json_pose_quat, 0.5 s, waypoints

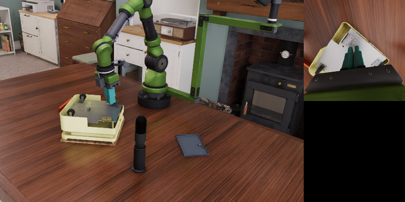R 332 46 886, -16 1 -99, 5 100 1, 6. Camera 1057 870 1362, -70 -59 -40, -66 75 5
{"arm": {"position": [0.332, 0.046, 0.886], "rotation": [0.082, -0.027, -0.996, -0.005], "gripper": 0.006}}

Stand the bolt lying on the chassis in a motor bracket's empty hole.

{"arm": {"position": [0.341, 0.056, 0.891], "rotation": [0.021, -0.192, -0.980, -0.057], "gripper": 0.000}}
